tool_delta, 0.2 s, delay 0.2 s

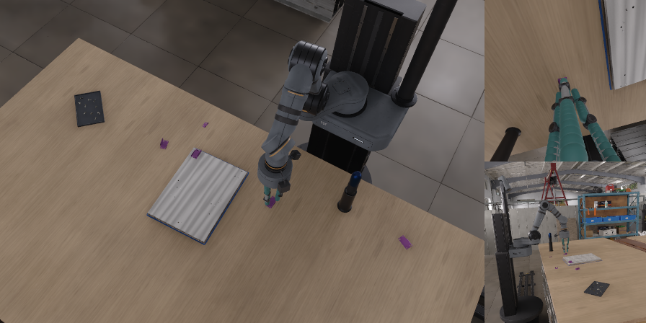R 116 1436 778, 0 100 0, -100 0 10, 26. Base. Camera 1475, 1 84 54, 100 -2 0

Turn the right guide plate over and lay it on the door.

R507495505500500548500
